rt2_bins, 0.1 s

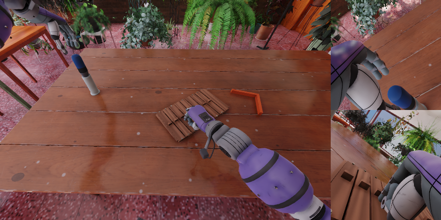R 521 32 28, 39 38 -84, 59 59 54, 0, tips 21 44 81, 18 47 124, 6 44 74, -10 40 66. L 571 542 245, -3 -7 -100, -97 -26 5, 58, tips 15 -10 124, 21 -83 125, 4 -83 125, -12 -84 122. Base. Head 17 50. Camera 178 23 482, 61 19 -77, 29 -96 0

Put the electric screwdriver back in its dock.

0 128 128 131 128 128 128 255 128 128 128 128 128 128 128 128 128 128 128 128 128 128 128 128 128 128 101 128 128 128 128 128 128 128 128 128 128 128 128 128 128 128 128 128
